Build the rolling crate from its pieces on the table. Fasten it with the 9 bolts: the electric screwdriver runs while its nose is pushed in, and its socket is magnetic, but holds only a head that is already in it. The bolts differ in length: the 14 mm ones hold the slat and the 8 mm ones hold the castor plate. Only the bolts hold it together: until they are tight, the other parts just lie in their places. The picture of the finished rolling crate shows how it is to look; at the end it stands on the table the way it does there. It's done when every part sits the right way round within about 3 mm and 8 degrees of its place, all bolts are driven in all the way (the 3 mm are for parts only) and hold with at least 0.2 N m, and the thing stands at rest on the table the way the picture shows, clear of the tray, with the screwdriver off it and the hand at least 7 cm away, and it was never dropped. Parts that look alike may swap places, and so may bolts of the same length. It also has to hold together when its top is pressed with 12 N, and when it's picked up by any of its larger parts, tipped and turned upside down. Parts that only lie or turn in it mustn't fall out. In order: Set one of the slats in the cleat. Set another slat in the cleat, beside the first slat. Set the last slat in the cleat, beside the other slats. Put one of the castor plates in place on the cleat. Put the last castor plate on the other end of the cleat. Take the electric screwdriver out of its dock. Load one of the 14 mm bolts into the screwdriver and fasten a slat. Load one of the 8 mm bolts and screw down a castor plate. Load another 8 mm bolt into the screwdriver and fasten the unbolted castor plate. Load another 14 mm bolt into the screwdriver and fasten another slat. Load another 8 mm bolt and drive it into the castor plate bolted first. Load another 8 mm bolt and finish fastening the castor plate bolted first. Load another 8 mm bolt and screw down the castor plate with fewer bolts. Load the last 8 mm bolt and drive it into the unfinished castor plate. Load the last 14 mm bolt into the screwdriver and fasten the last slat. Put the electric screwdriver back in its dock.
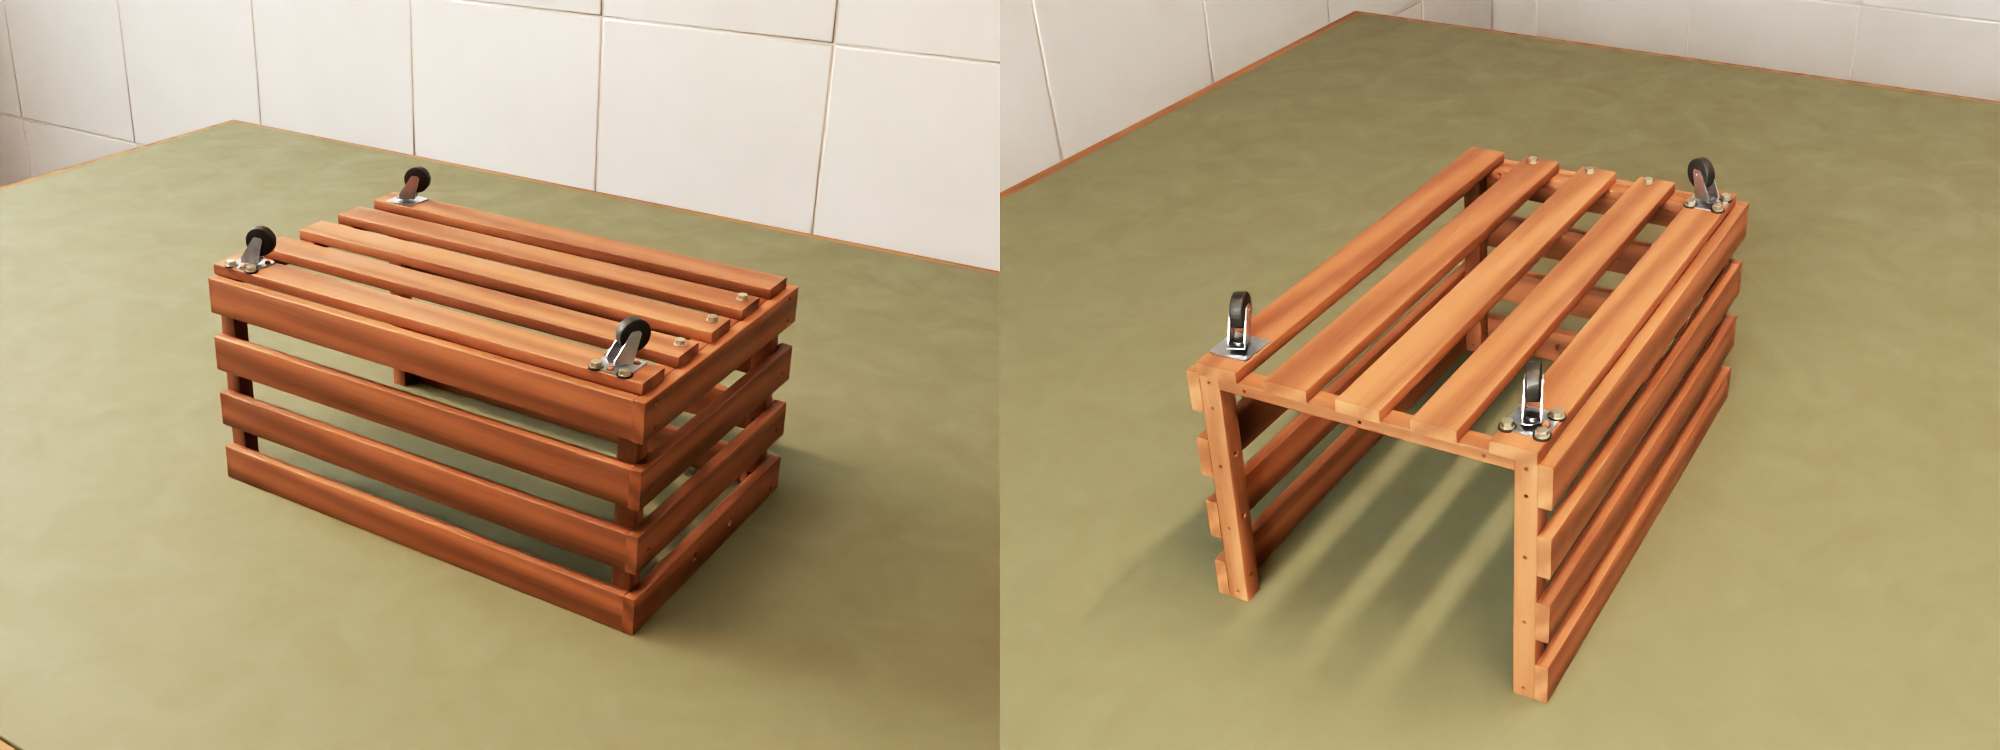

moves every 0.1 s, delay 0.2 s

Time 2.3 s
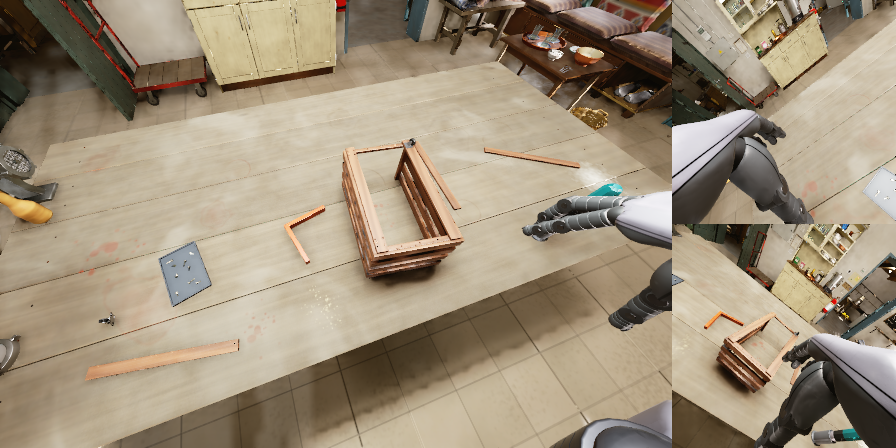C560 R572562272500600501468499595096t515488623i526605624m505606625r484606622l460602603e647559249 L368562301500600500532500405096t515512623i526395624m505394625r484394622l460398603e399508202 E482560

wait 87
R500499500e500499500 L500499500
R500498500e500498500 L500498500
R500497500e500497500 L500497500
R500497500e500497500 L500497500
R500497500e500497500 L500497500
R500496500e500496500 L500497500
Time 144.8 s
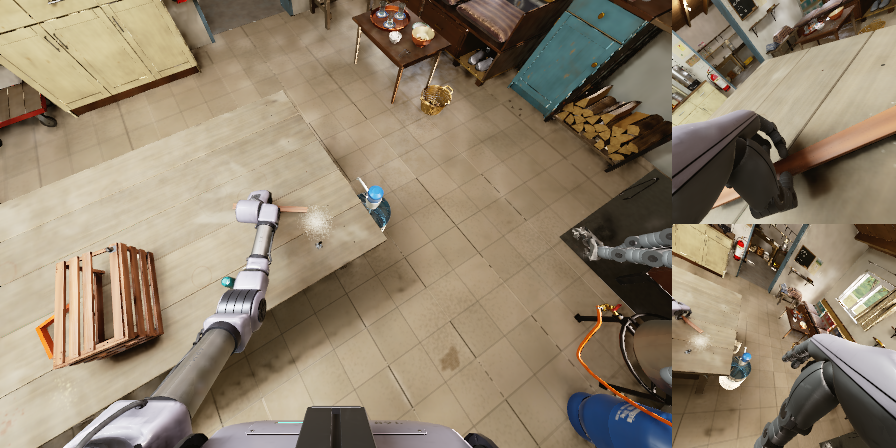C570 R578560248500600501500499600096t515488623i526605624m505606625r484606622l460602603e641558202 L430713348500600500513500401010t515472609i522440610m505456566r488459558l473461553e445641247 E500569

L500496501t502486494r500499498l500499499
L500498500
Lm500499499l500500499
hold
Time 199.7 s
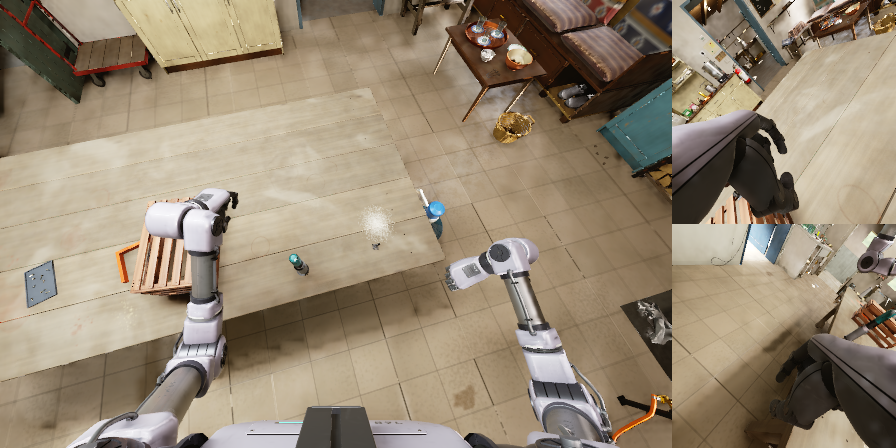C569 R598696274510599503411511455012t515527624i522566626m505544574r489540566l473538560e607634207 L414659321496600500490500401014t516474608i523434610m505456574r489460566l473462559e418649226 E500569

R508502492
R503501497500499499500
R501500500
L500500500
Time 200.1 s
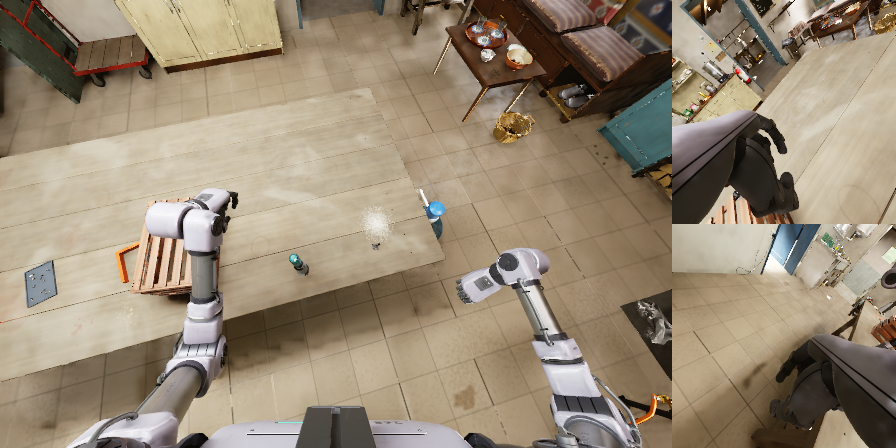C569 R606698266511599504417512445012t515527624i522566626m505544574r489540566l473538560e612629204 L414659321496600500490500401014t516474608i523434610m505456574r489460566l473462559e418649226 E500569

hold
hold
hold
B500501505
B499502515
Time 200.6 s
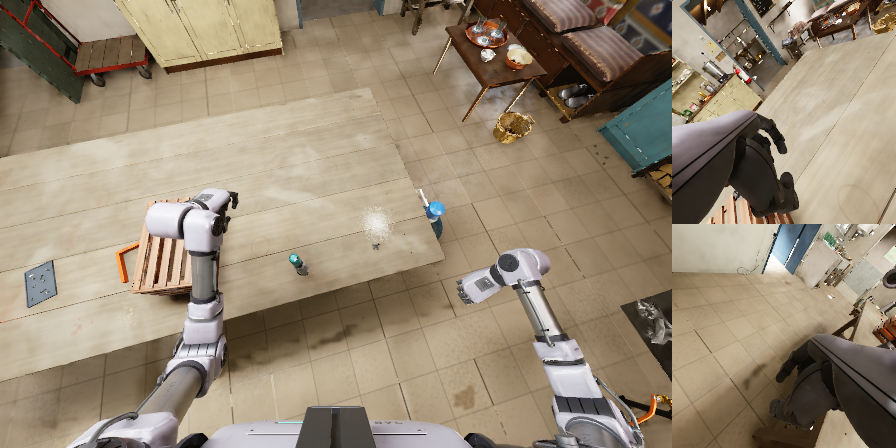C569 R606698266512599505417512445012t515527624i522566626m505544574r489540566l473538560e612629203 L414659321496600500490500401014t516474608i523434610m505456574r489460566l473462559e419649226 E500569

B498504527
B498506538
B498508548
B497509558
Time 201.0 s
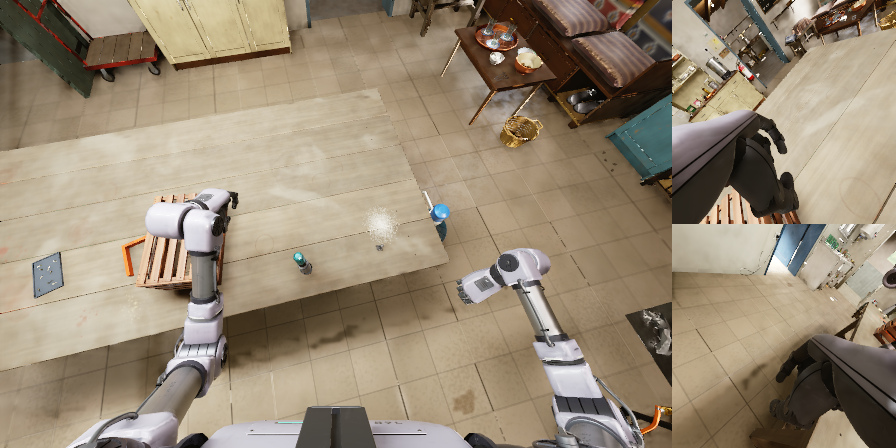C568 R609696267512599505417512446012t515527624i522566626m505544574r489540566l473538560e615627204 L417657322496600500489500401014t516474608i523434610m505456574r489460566l473462559e421648227 E500569

B496510565
B496510571
B496511577
B495512579
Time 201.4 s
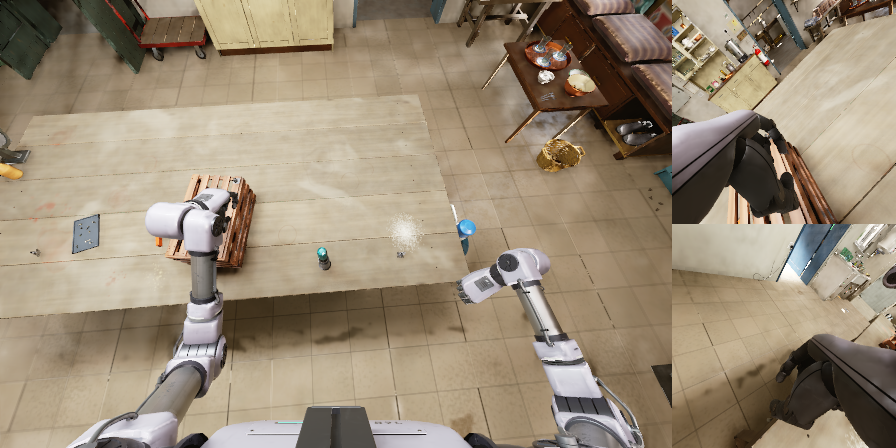C569 R608697266512599505418512444012t515527624i522566626m505544574r489540566l473538560e615628203 L415658318496600500491500400014t516474608i523434610m505456574r489460566l473462559e421648223 E500569

B495512578
B495512579
B496511574
B496511571
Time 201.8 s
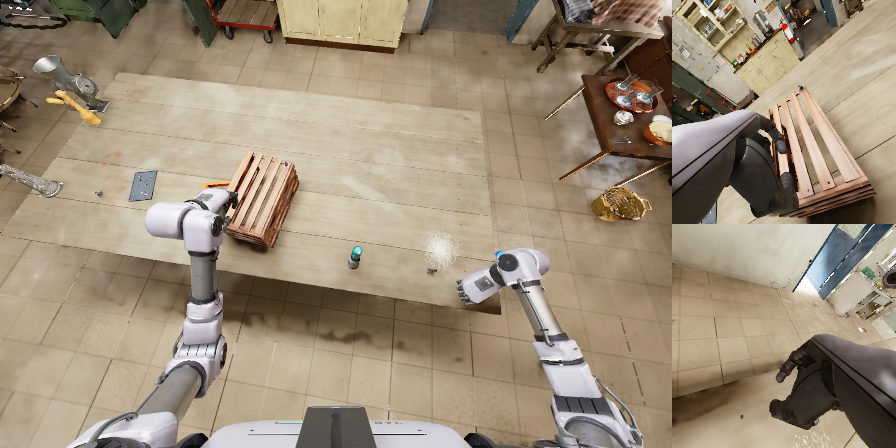C569 R611696269512599505419512443012t515527624i522566626m505544574r489540566l473538560e618627207 L418656319496600500492500400014t516474608i523434610m505456574r489460566l473462559e424647224 E500569

B496510565
B497508555
B498507546
B498506536
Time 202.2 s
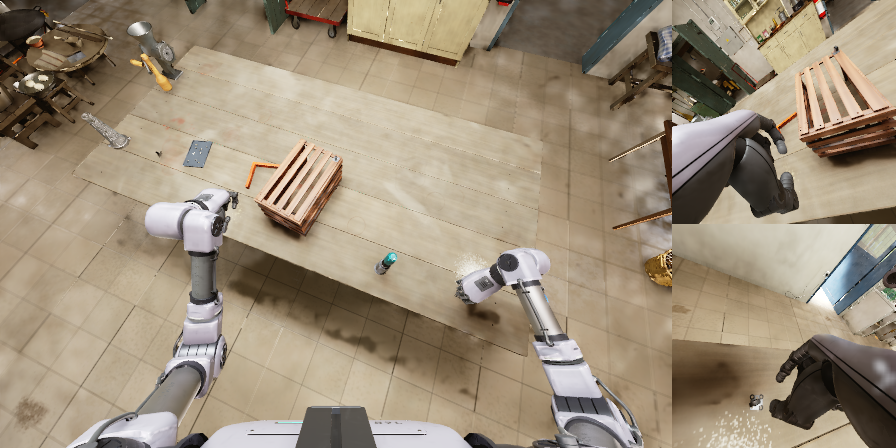C569 R606698264512599505418512444012t515527624i522566626m505544574r489540566l473538560e612629201 L413658316496600501491500400014t516474608i523434610m505456574r489460566l473462559e418649221 E500569

B499504525
B499502513
hold
hold
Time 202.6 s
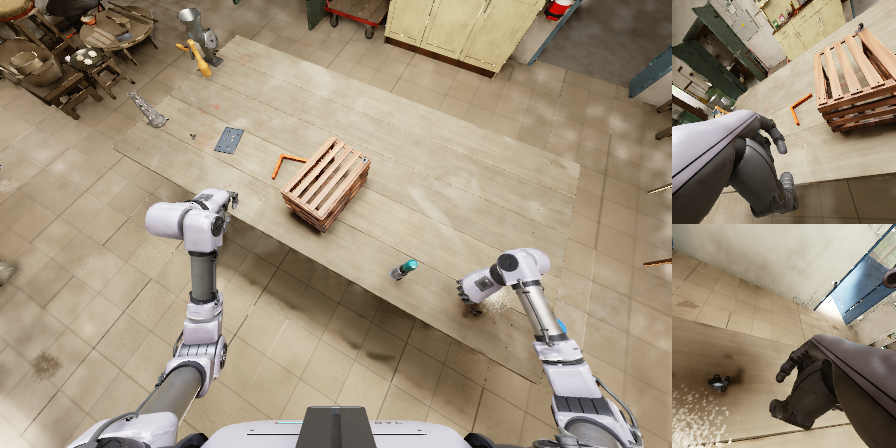C569 R611697266512599504417512445012t515527624i522566626m505544574r489540566l473538560e617627204 L419657320496600501490500400014t516474608i523434610m505456574r489460566l473462559e423648226 E500569

hold
hold
hold
hold
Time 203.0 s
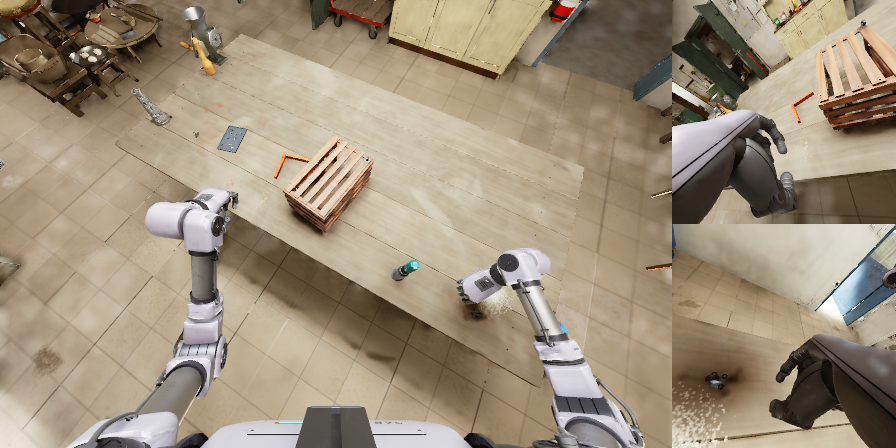C569 R611696265512599505417512445012t515527624i522566626m505544574r489540566l473538560e617627202 L419657319496600500490500401014t516474608i523434610m505456574r489460566l473462559e423647225 E500569

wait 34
R504500496500497501500
R508500492499494502500
R516502484498489503500
R521504478497484504500
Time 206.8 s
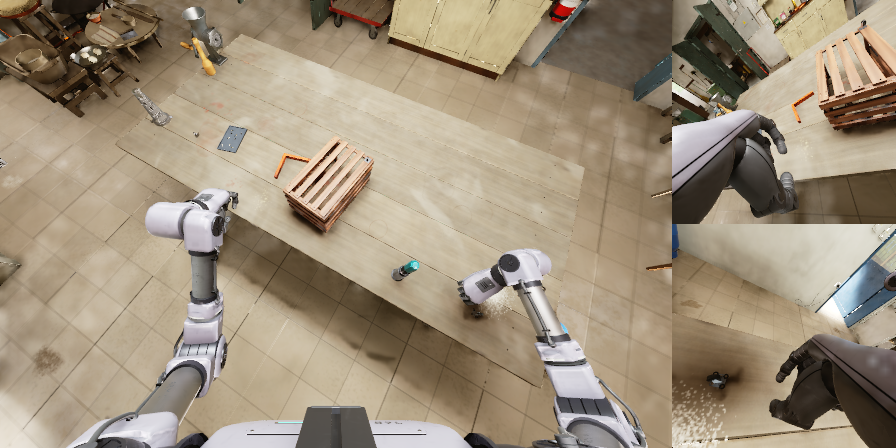C569 R612696264511599505419511443012t515527624i522566626m505544574r489540566l473538560e617626201 L419657319496600500490500401014t516474608i523434610m505456574r489460566l473462559e423647225 E500569

R524507475496481505500
R523509476496482505500
R517511482497487504500
R511512488498491502500
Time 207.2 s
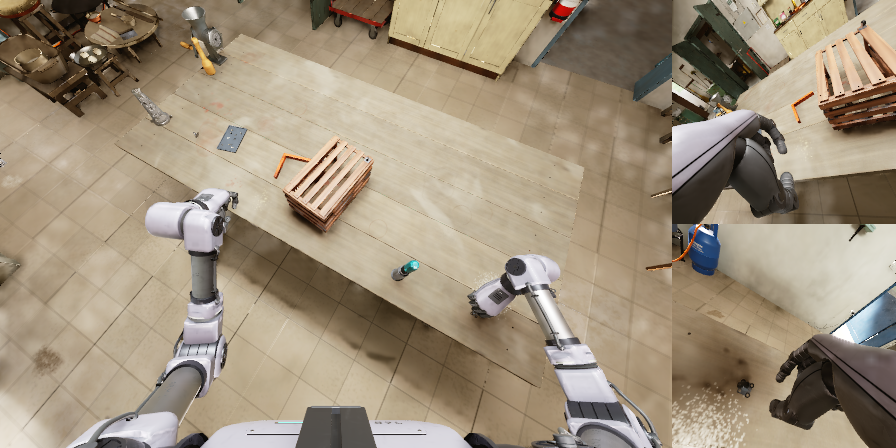C569 R620698254503600502434504425012t515527624i522566626m505544574r489540566l473538560e619623200 L419657319496600500490500401014t516474608i523434610m505456574r489460566l473462559e423647225 E500569

R505510495
R501506499500499500500
R500503500
hold
